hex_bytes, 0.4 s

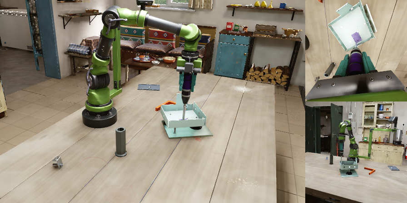R 155 360 954, 0 100 -1, 99 0 -14, 37. Camera 1361, 2 41 91, 100 -4 0

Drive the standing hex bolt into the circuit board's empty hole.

8007EF80D800800800FF5
